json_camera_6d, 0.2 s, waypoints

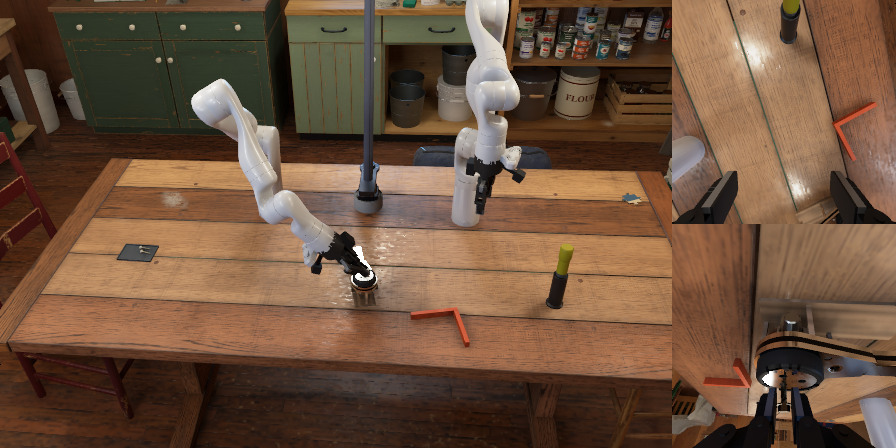R 71 125 1793, 70 54 47, -12 -56 82, 13. L 400 -62 1728, 4 80 60, -39 56 -72, 81. Camera 2060, -4 -80 -60
{"right": {"position": [0.071, 0.125, 1.793], "rotation": [-0.707, 0.628, 0.324, -0.120, -0.558, 0.821], "gripper": 0.013}, "left": {"position": [0.400, -0.062, 1.728], "rotation": [0.918, 0.209, -0.336, -0.394, 0.565, -0.725], "gripper": 0.081}}

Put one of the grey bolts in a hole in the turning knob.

{"right": {"position": [0.071, 0.127, 1.793], "rotation": [-0.715, 0.603, 0.354, -0.124, -0.607, 0.785], "gripper": 0.007}, "left": {"position": [0.400, -0.062, 1.728], "rotation": [0.919, 0.215, -0.331, -0.394, 0.553, -0.734], "gripper": 0.081}}
